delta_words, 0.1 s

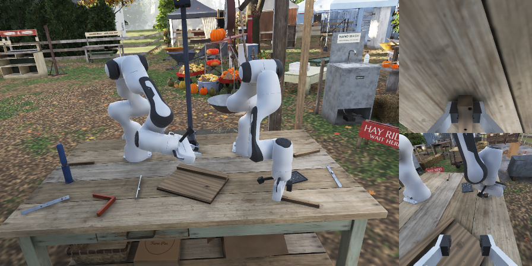R -41 548 1119, 89 38 24, 23 8 -97, 40. L 342 780 1070, 0 100 0, 43 0 90, 18. Camera 798, -2 38 93, 100 5 0

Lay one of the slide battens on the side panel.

L up 10 away 1 tipaway 0 close 18
